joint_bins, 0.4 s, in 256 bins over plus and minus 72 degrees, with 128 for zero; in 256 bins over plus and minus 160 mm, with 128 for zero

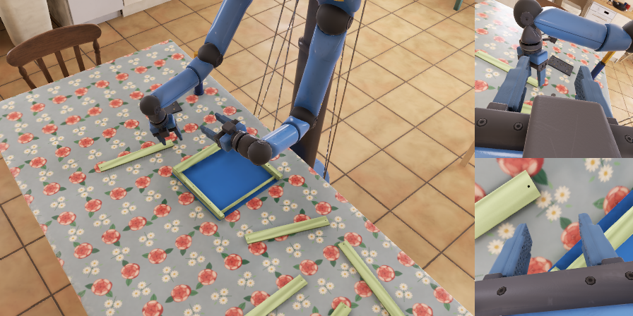R joints -13 34 54 4 -107 -50, 539 -92 82, -33 -2 -95, -85 44 28, 58. L joints 21 13 100 87 -104 -58, 507 146 331, 14 -98 -13, -97 -16 18, 58. Torso joints 717. Base. Camera 1136 1106 1414, -41 -53 -74, -81 59 2

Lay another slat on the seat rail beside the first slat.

134 134 117 129 129 173 158 128 128 128 128 128 128 157 128 128 128 128
